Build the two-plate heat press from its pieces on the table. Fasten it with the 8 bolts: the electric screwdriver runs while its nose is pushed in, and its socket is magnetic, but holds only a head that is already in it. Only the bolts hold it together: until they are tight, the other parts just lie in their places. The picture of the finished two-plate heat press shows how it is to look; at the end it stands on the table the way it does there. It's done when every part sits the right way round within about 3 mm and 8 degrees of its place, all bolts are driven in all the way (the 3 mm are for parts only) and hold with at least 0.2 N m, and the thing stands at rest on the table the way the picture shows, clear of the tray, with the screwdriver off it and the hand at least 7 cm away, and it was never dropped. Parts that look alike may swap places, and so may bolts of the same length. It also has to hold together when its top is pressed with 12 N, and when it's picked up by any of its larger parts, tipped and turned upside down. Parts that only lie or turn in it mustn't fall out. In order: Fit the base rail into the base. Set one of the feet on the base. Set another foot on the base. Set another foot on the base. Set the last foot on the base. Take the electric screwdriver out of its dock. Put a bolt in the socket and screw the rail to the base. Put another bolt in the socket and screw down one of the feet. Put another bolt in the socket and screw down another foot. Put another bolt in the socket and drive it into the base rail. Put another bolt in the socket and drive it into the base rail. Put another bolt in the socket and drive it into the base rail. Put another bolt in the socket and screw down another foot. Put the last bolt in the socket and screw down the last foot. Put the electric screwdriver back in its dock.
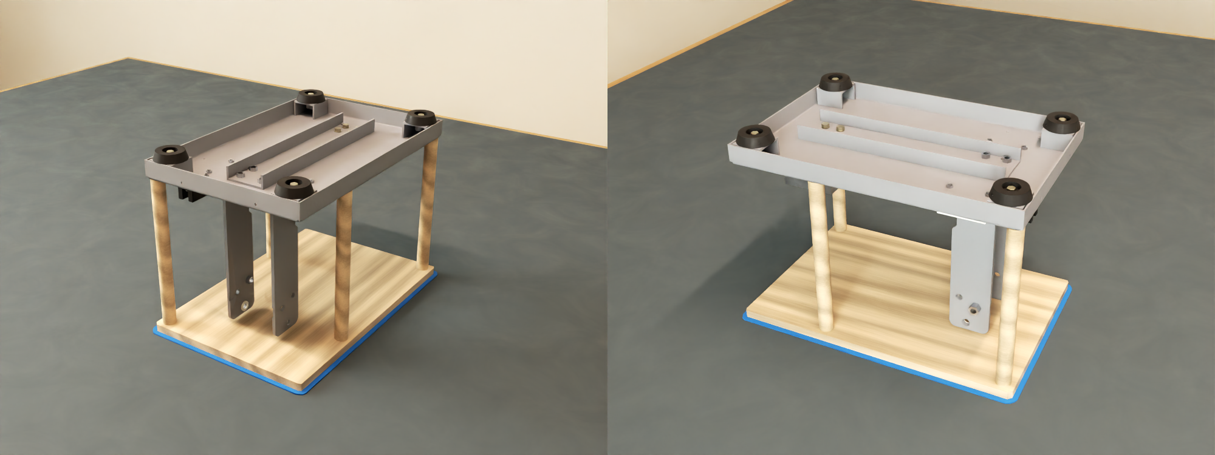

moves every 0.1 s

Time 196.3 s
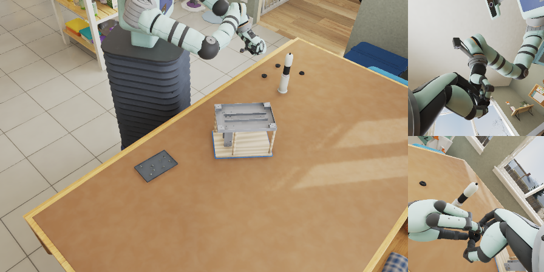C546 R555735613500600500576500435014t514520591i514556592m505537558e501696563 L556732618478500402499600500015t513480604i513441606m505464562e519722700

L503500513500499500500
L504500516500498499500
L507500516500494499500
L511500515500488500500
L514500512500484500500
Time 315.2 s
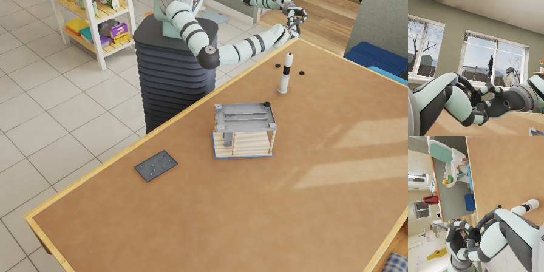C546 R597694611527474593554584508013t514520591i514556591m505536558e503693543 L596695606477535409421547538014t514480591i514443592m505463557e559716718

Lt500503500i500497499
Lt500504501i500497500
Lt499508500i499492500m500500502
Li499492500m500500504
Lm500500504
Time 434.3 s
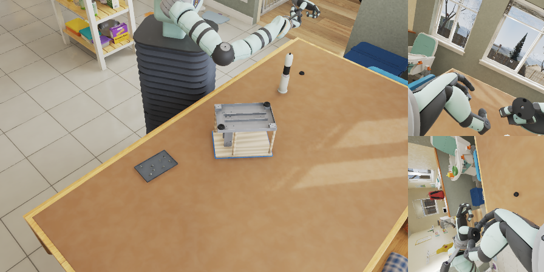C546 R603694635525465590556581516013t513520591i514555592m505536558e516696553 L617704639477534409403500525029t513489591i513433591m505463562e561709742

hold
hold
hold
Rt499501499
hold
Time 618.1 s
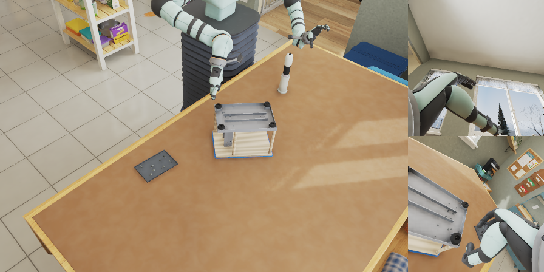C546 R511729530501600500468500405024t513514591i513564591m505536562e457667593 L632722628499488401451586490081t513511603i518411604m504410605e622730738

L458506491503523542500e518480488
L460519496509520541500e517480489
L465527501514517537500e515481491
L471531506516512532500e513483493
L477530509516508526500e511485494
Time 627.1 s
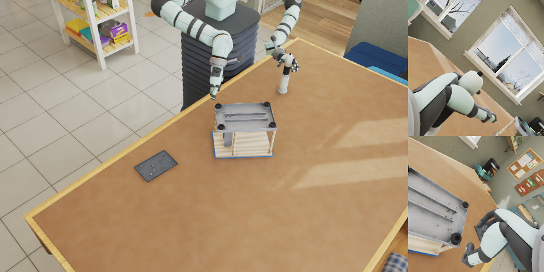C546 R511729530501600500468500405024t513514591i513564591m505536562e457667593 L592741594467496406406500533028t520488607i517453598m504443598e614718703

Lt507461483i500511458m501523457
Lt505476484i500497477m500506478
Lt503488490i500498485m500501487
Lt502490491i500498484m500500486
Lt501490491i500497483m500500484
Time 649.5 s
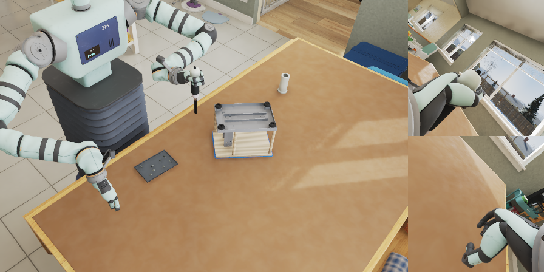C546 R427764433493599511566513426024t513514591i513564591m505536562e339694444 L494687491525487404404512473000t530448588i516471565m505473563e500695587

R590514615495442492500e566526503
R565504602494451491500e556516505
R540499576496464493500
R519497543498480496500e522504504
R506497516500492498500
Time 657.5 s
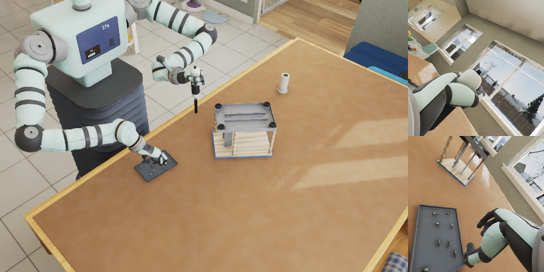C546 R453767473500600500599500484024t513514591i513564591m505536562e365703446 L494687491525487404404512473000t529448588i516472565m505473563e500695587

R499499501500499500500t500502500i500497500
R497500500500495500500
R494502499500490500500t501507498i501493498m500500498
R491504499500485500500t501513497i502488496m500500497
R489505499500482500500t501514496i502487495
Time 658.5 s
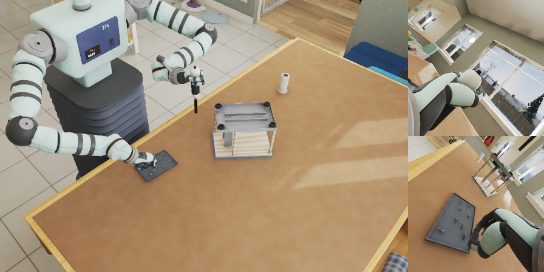C546 R444773471500600500593500536000t516535587i517545587m505536556e364691442 L494687491525487404404512473000t530448587i516472565m505473563e500695587

R489506498500481500500t499490504i498508505
R490506498500482500500m500500505
R492507500499483500500m500500502
R493510501500486500500m500500502
R495512501500490500500m500500502
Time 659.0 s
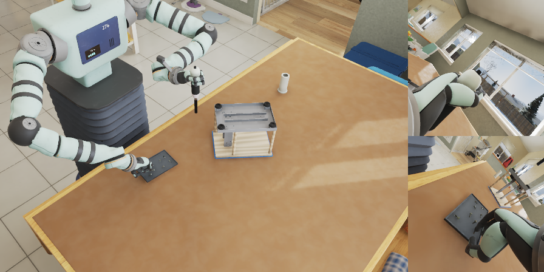C546 R441778469500600500580500560006t514526590i515553592m505536560e365691442 L494687491525487404404512473000t530448587i516472565m505473563e500695587

R498511501500495500500
R499509501
R499507501
R499505501
hold
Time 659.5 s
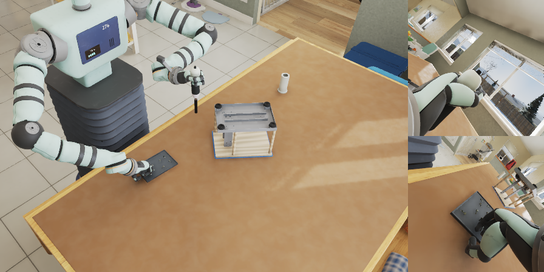C546 R440783469500600500577500563006t514525590i515553591m505536562e365697444 L494687491525487404404512473000t530448587i516472565m505473563e500695587

R499500501
hold
Ri500501501
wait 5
R497499499i499502501
R495499497
R493499494i499501501
R491499490
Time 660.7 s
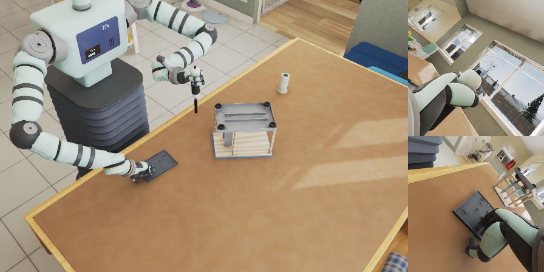C546 R439783468500600500577500564007t514525590i515554591m505536562e364697444 L494687491525487404404512473000t530448587i516472565m505473563e500695587

R487499485
R483500481
R481501478i501493499 Lm501488482
R481501479i501492499e487500499
R481502479i501491499
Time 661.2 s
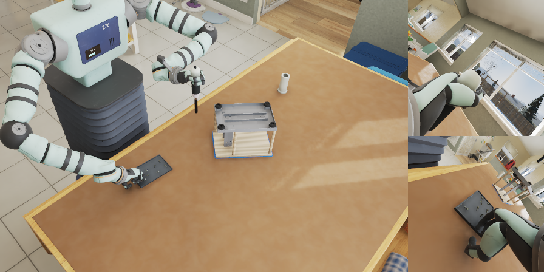C546 R432782459500600500577500564009t515525590i514558593m505536562e356697443 L494687492525487404404512473000t530448587i516472565m505473563e500695587

R481502479i501491498
R481501478i501491498
R481501479i501492498
R481501479i501493498 Lt498489493
R483499481 Lm500488482
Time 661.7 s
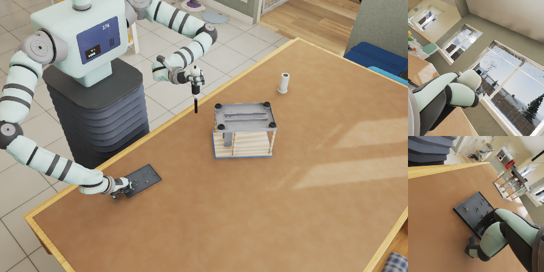C546 R423783448500600500577500564006t515525590i515553592m505536562e348697443 L494687491525487404404512473000t530448587i516472565m505473563e500695587

R488496487
R494492494
R499488499500502500500i500497498
R503486502500505500500t500501500e501488497
R509486505499510500500i499503500
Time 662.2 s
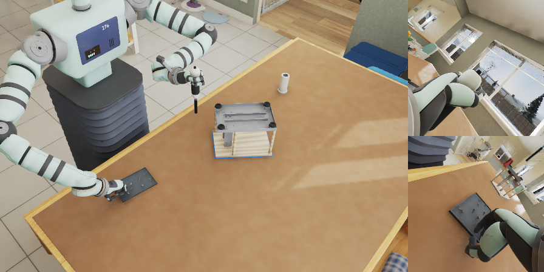C546 R420779445500600500579500561004t514526590i515549590m505536562e346693443 L494687491525487404404512473000t529448588i516472565m505473563e500695587

R513486507499516500500i499503501
R514486508500518500500i499503501
R514486508500518500500t500501500i500501501
R514487507500518500500
R514487507500518500500 Lm500488482
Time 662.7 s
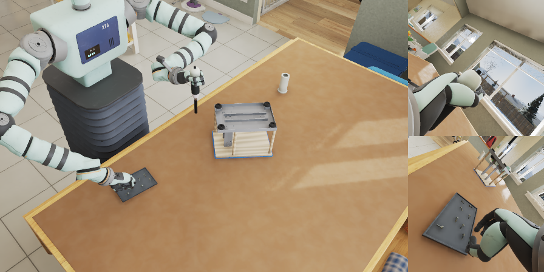C546 R428773448500600500595500532004t515527590i515552592m505536562e350683440 L494687491525487404404512473000t529448588i516472565m505473563e500695587

R513487508500517500500t500501500
R511487509501515500500i500499500
R510488508500514500500 Lt499489493
R509490504499514500500
R506493502500510499500
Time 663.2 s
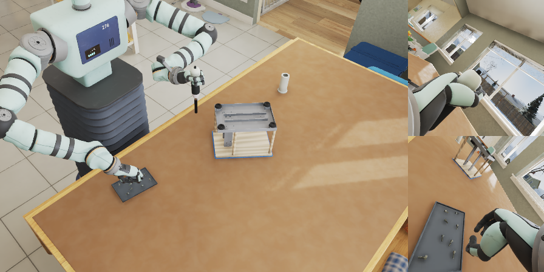C546 R435767451499600500600501504003t515528590i515551592m505536562e352681440 L494687491525487404404512473000t530448587i516472565m505473563e500695587

hold
Li502490476
R500498501
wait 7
Li501490476
hold
hold
hold
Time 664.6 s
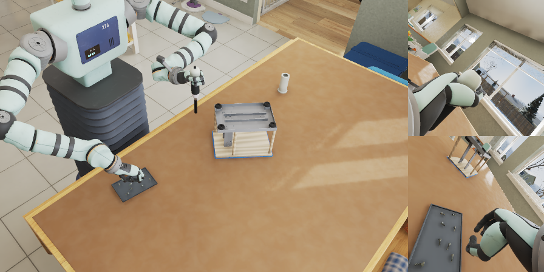C546 R435766451500600500600500501003t515528590i515551592m505536562e351682440 L494687491525487404404512473000t530448587i516472565m505473563e500695587

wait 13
Lt498489493i500490476
hold
Lm499488482
hold
hold
Li501490476m500488482
hold
Li502490476m501488482
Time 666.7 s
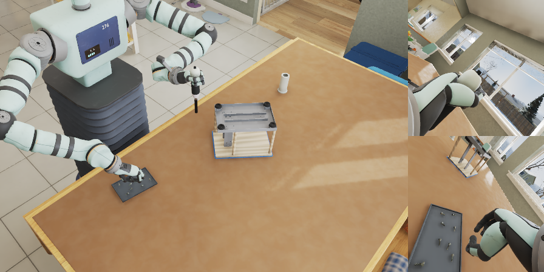C546 R435766451500600500600500501003t515528590i515551592m505536562e351682440 L494687491525487404404512473000t529448588i516472565m504473563e500695587

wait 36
Lt499489493
Lm501488482
hold
hold
hold
hold
Lm500488482
hold
hold
hold
hold
hold
hold
hold
Lm500488482
hold
hold
hold
hold
hold
hold
hold
hold
hold
Li501490477
hold
hold
hold
hold
hold
hold
hold
hold
Lt498489493
hold
hold
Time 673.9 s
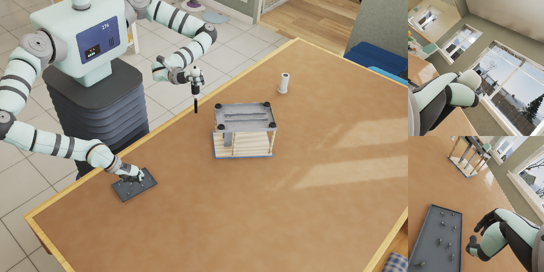C546 R435766451500600500600500501003t515528590i515551592m505536562e351682440 L494687491525487404404512473000t530448587i516472565m505473563e500695587

hold
hold
hold
hold
hold
hold
hold
hold
hold
hold
hold
hold
hold
hold
hold
hold
hold
hold
hold
hold
hold
hold
hold
hold
hold
Lm499488482
hold
hold
Lm500488482
hold
hold
Lt499489493m501488482
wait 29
R501499504
R505501511501500499500
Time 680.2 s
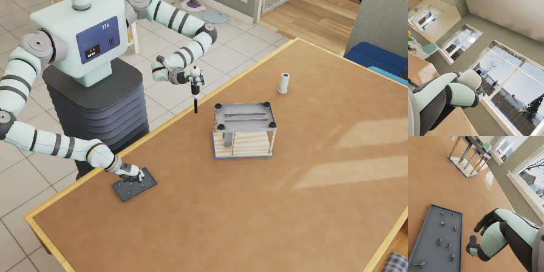C546 R436766451500600500600500501003t515528590i515551592m505536562e351683440 L494687491525487404404512473000t530448587i516472565m505473563e500695587

R511505522503500498500e505520503
R516507532505502496500e503534507 Li502490476m500488482
R520506538507505494500e500545512
R522503538509509491500e495554519
R520500532511515490500e489560527
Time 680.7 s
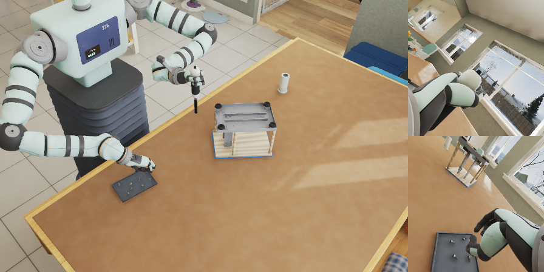C546 R445770468509599512599492493003t515528590i515551592m505536562e352702445 L494687491525487404404512473000t530448587i517472565m505473563e500695587

R514498518511521490500e482562536
R504498500511527491500e476559543
R492501484510531493500e472552548
R480506473508533495500e471543550
R471509468506532498500e473533547
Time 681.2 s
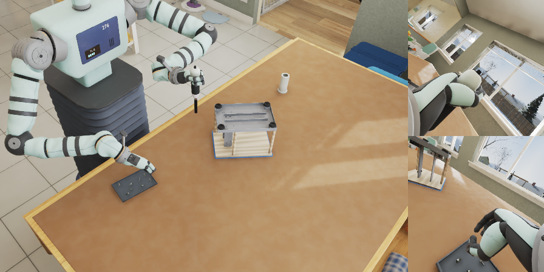C546 R446770466531593521582485444003t515528590i515551592m505536562e339730467 L494687491525487404404512473000t530448587i517472565m505473563e500695587

R468510470504527500500e478524540
R474509478502519500500
R485505489501511500500 Li501490477
R494501497
hold
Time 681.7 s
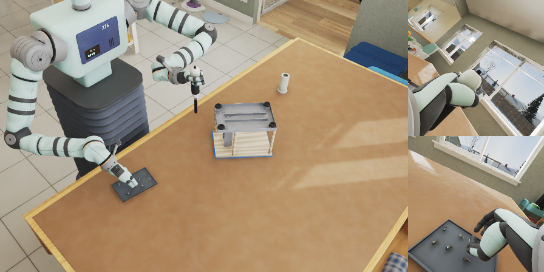C546 R435774456537592515561489422003t515528590i515551592m505536562e331737479 L494687491525487404404512473000t530448587i516472565m505473563e500695587

hold
hold
hold
hold
hold
hold
hold
hold
hold
hold
hold
hold
hold
hold
hold
Lt498489493
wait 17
Li501490476
hold
hold
hold
hold
hold
hold
hold
hold
hold
hold
hold
hold
hold
hold
hold
Lm501488482
hold
hold
hold
Lt499489493
Lm500488482
hold
hold
hold
hold
hold
hold
hold
hold
hold
hold
hold
hold
hold
hold
Lm500488482
hold
hold
hold
R501500501 L499499499500500501500
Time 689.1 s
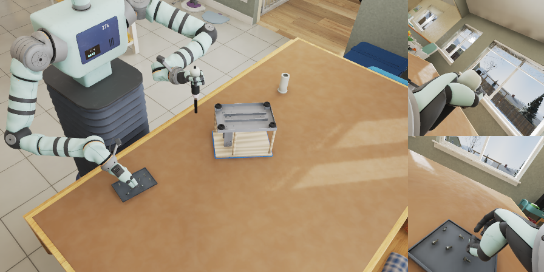C546 R435774456536592515561489422003t515528590i515551592m505536562e331737479 L494687491525487404404512473000t530448587i516472565m505473563e500695587

R504504503 L499503495498500504500
R507507505500501500500 L499509488496500509500
R508510506500502501500 L498515481494501513500
R508511505 L498519478492501516500
R505509503 L499523479492501517500t498489493
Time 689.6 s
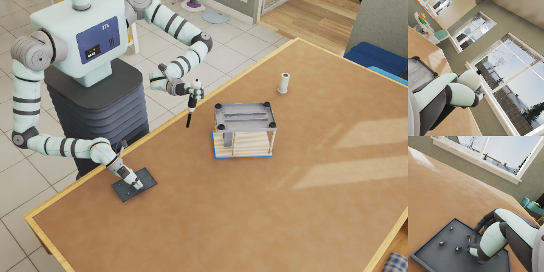C546 R439780458536592515560489421003t515528590i515551592m505536562e336740482 L494695482528482406404488474000t530448587i516472565m505473563e496701580

R501506502 L499526483492501517500e487515487
L499529489492501517500
L499531495492501518500
L499532499492501518500e489518501
L499532500492501517500
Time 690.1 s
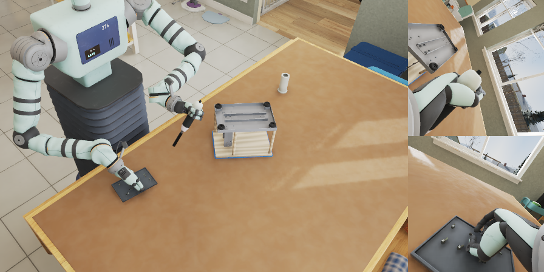C546 R439781458536592515560489421003t515528590i515551592m505536562e336740483 L494713477533476409413454480000t529448587i516472564m505473563e489711576

L499533500492501517500
L499532500492501517500i502490477e489516503
L498531500492501517500
L498531500492501517500
L499532499492501518500e490514504
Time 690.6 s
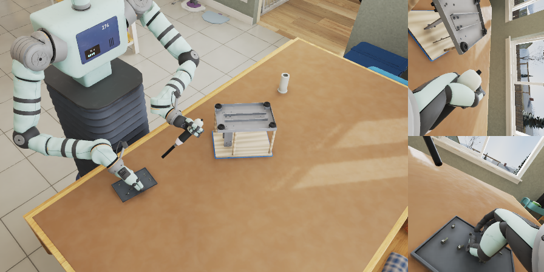C546 R439781458536592515560489421003t515528590i515551592m505536562e336740483 L494731476540472413432427492000t530448587i516472564m505473562e482721579

L499532499492501518500
L500532500492501517500
L499531501492501517500e490511505
L499531501492501517500
L499529501493501516500
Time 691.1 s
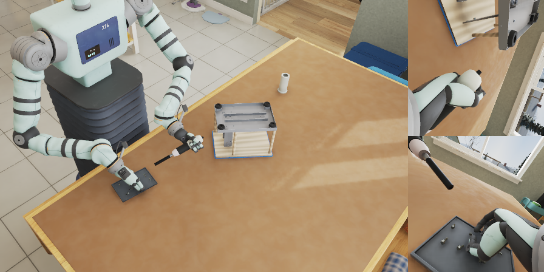C546 R439781458536592515560489421003t515528590i515551592m505536562e336740483 L494750475548472417459409507000t530448587i517472564m505474562e476728581

L499522501495501513500
L500513501497501508500
Li501490477
L500499501500500501500t499489493
L499498501500500501500
hold
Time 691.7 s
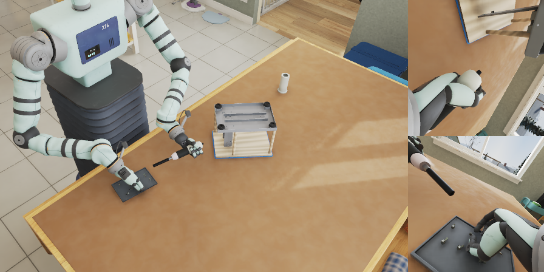C546 R439781458536592515560489421003t515528590i515551592m505536562e336740483 L494755475550473418468406511000t530448587i516472564m505474562e473731583

hold
hold
L500498501500500501500m500487483
hold
hold
hold
hold
hold
hold
hold
hold
Lt498489493
hold
hold
hold
Lm501487484
hold
hold
hold
hold
hold
hold
hold
Lm500488483
hold
hold
hold
hold
hold
hold
hold
hold
hold
hold
hold
hold
hold
hold
hold
hold
Lm500488483
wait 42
Lt499489493
hold
hold
hold
hold
hold
hold
hold
hold
hold
hold
Lt498489493
hold
hold
hold
hold
hold
hold
hold
hold
hold
hold
hold
hold
Lm501488483
hold
hold
hold
hold
hold
L499498499m500488483
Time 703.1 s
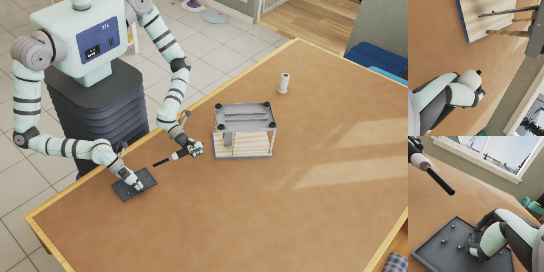C546 R439781458536592515560489421003t515528590i515551592m505536562e336740483 L494756475550473418468406511000t530448587i516472564m505473562e473731583

L496500496
L492502492i501490477
L489503487e491499483
L487504485
L489504488
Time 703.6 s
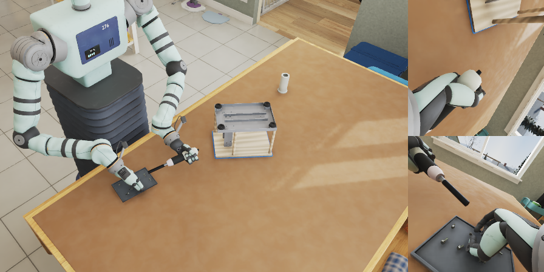C546 R439781458536592515560489421003t515528590i515551592m505536562e336740483 L489758469550473418468406512000t530448587i516472564m505473562e469731576

L493502492
hold
L499498501
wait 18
Lm500488483
hold
hold
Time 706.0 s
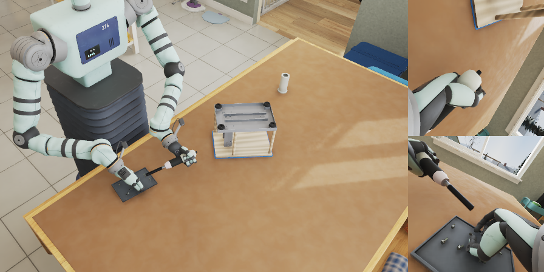C546 R439781458536592515560489421003t515528590i515551592m505536562e336740483 L488759467550473418468406511000t530448587i516472564m504473562e467731574

hold
hold
hold
hold
hold
hold
hold
hold
hold
hold
hold
hold
hold
hold
hold
hold
hold
hold
hold
Li502490477
hold
hold
hold
hold
hold
hold
Li501490477
hold
hold
hold
hold
hold
hold
hold
hold
hold
Lt499489493
hold
hold
hold
hold
hold
hold
hold
hold
Lm501488483
Lt498489493
hold
hold
hold
hold
hold
Lm500488483
hold
hold
hold
hold
hold
hold
hold
hold
hold
hold
hold
hold
hold
hold
hold
Lm500488483
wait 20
Li501490477
hold
hold
hold
hold
hold
hold
hold
hold
hold
hold
hold
hold
R500499501
R500502501
R500503501499501499500
R500504502
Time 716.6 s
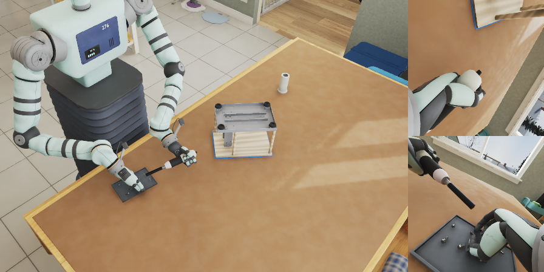C546 R439782458537592514559489420003t515528590i515551592m505536562e336741484 L488759467550473418468406511000t530448587i516472564m505473562e467731574

R500504502
R500503501
L500499500
Rt499498503
hold
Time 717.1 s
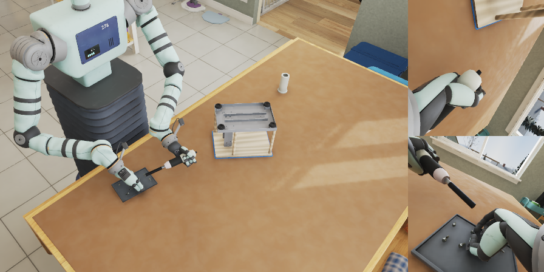C546 R439783458537592514559488420001t515529589i515551592m505536562e336741484 L488759467550473418468406512000t530448587i516472564m505473562e466731574

Rt499497503
Rt499497503
Rt499497504
hold
Rt499499503i500499500
Rt499500500i500498499
Rt500502499i501495498m500500498
Rt500504498i501494497m500500497
hold
Rt500503500m500500497
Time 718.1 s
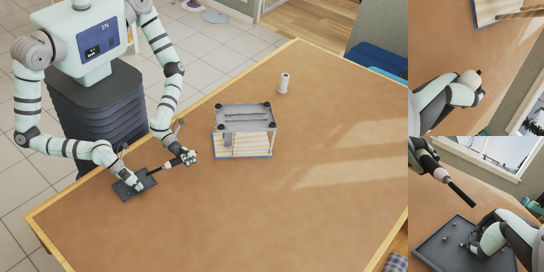C546 R439783458537592514559488420000t516532588i516546590m505536560e336741484 L488759467550473418468406511000t530448587i516472564m505473562e466731574

Rt499501501i500500501m500500497
Rt499503500i500498500
Rm500500497
Rt499503500i500496499
Rm500500498
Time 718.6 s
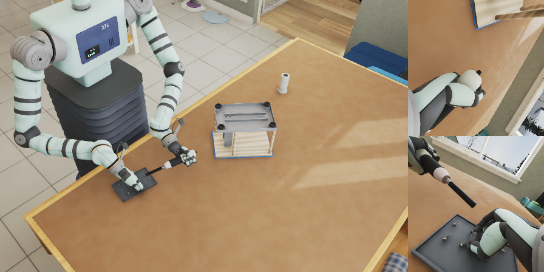C546 R439783458537592514559488420000t516533588i516545590m505536555e336741484 L488759467550473418468406512000t530448587i516472564m505473562e466731574

Ri501496498m500501498
R500500501t500504500i501496498
R500497501
R500492501501500500500t500504499m500501499
R500488501506501499500t500504498i501495497
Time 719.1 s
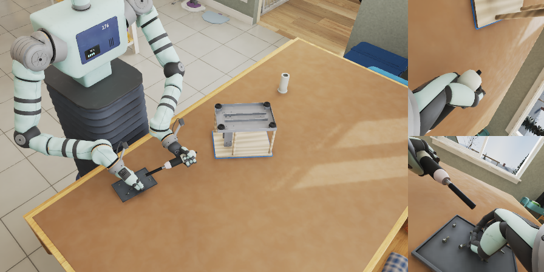C546 R440782458537592515559489420000t516534589i516545591m505537553e336741484 L488759467550473418468406511000t530448587i516472564m505473562e466731574

R500487501511503498500t500505498i501495498 Lm501488483
R500487501515504498500
R500488501517505498500
R501490501517505498500
R501490500517504498500t501506497i500494497
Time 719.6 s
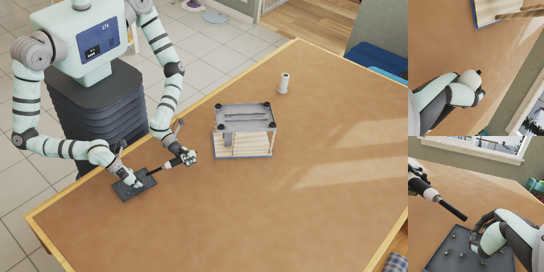C546 R440776459542583536552510415000t515534590i517545591m505538553e337739480 L488759467550473418468406511000t530448587i516472564m505473562e466731574

R501490501518504498500
R501489501518505498500
R501489501517505498500
R501490501515504498500
R503493503510503499500 Lm500488483
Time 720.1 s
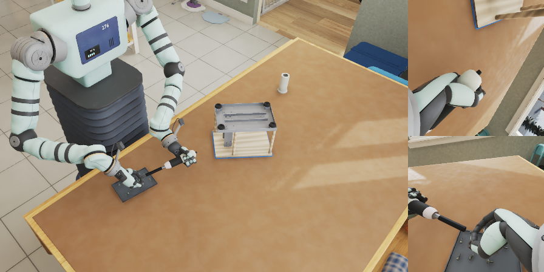C546 R441771459549566556546535419000t515534590i516544591m505538553e337736476 L488759467550473418468406511000t530448587i516472564m505473562e466731574

R505496504505501499500
hold
R501497502500500500500 Li502490477
hold
hold
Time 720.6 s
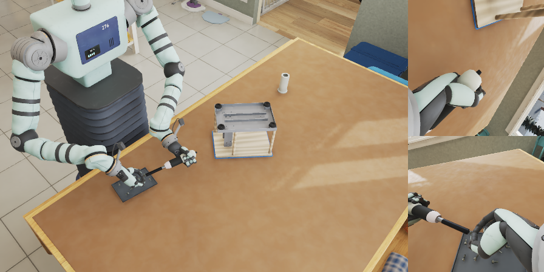C546 R442770460550564559545539420000t515534590i516544591m505538553e338736476 L488759467550473418468406511000t530448587i517472564m505473562e466731574

hold
R500499501i501495497
hold
Li501490477
hold
R501498502
R502498503
R503498503
hold
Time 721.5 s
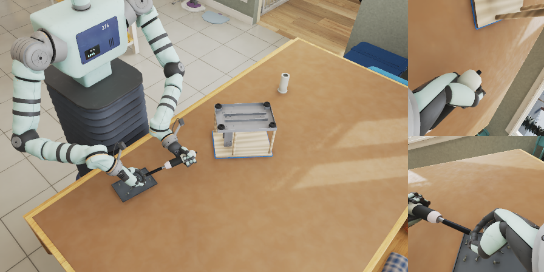C546 R443770460550564559545539420000t515534590i516544591m505538553e339737476 L488759467550473418468406511000t530448587i516472564m505473562e466731574

R501499502
R501499503
R501500503
hold
R500498501497498503500
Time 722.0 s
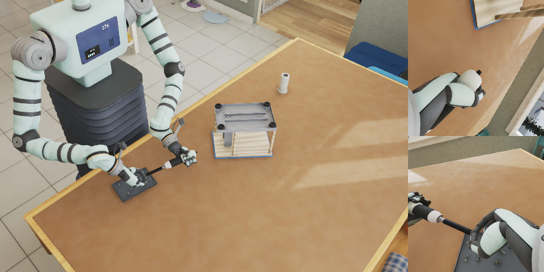C546 R444770461550564559545539420000t515534590i516544591m505538553e340737476 L488759467550473417468406511000t530448587i516472564m505473562e467731574

R500497501495496508500
R501497501494495511500
R502497501493494512500 Lt497489493
R501496501493494512500
R500496501495495510500
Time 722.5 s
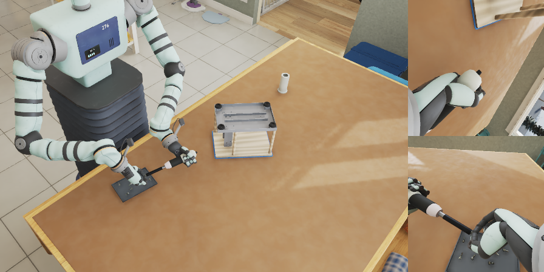C546 R444770460534576555546538420000t515534590i516544591m505538553e345733470 L488759467550473417468406511000t530448587i516472564m505473562e467731574

R500497501497497506500
R500498501498499502500
R500497502495501498500 Lt498489493
R500497503491502496500 Lm500488483
R500498503488502495500 Lt499489493
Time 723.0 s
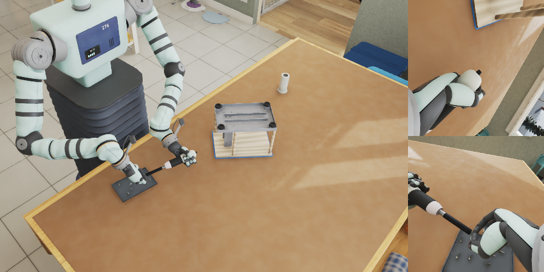C546 R443770460528582549546534418000t515534590i516544591m505538553e346734470 L488759467550473417468406511000t529448587i516472564m505473562e467731574

R500498503486502494500
R499498503485503494500
R500498502484503494500
R500499502484503494500
R499499503484503493500
